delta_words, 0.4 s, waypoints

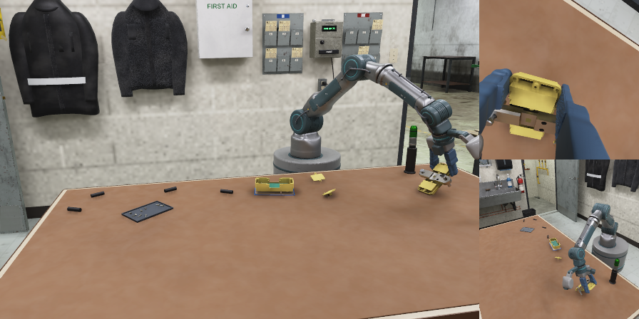R 778 465 1372, 41 91 11, 38 -5 -92, 67. Base. Camera 550, -1 28 96, 100 2 0

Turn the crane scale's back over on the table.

R left 46 up 29 near 21 tipaway 11 tipright 25 close 14 B500500500
